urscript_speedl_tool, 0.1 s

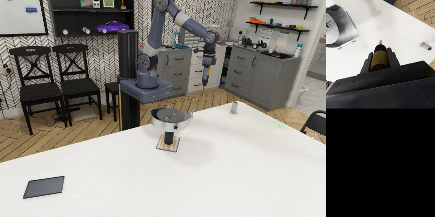R 275 418 1237, 0 100 0, 34 0 94, 36. Base. Camera 776, 2 46 89, 100 -5 0

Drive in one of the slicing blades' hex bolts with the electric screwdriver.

speedl(in_tool([0.124, -0.193, -0.022, 0.00, 0.00, 0.00]), a=5)
rq_move(255)
set_base([0.000, 0.000, 0.00])
